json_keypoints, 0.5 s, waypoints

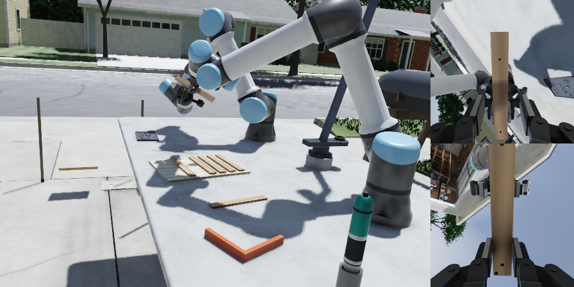R 472 -346 258, 22 84 50, -59 -30 75, 22. L 445 -246 272, -23 -84 -50, 59 28 -75, 42. Camera 846 1185 443, -31 -91 -26, -95 31 7
{"right": {"points": [445.4, -446.5, 197.7, 484.1, -339.9, 242.2, 459.1, -352.6, 274.1]}, "left": {"points": [473.0, -145.3, 331.9, 463.9, -236.9, 248.9, 426.9, -254.6, 295.9]}}

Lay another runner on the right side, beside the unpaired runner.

{"right": {"points": [445.5, -446.4, 197.7, 481.4, -341.1, 245.8, 462.0, -351.0, 270.5]}, "left": {"points": [460.9, -178.3, 316.2, 452.5, -269.2, 232.3, 415.7, -287.7, 279.2]}}
